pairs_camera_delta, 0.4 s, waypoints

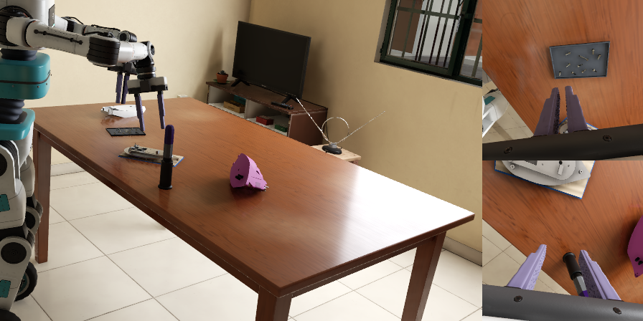R -305 -118 1969, 10 98 14, 99 -9 -8, 60. L -501 -248 2370, -12 99 2, 85 9 53, 11. Base. Camera 726, 12 -94 -32

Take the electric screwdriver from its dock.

R: position x=+25 y=-9 z=-63 rotation rx=-8.0 ry=-30.6 rz=-8.5 grip=+3 | L: position x=-16 y=+35 z=+23 rotation rx=+1.8 ry=+32.6 rz=+4.0 grip=-3 | base forward=+0 left=+0 turn_left=+0.0
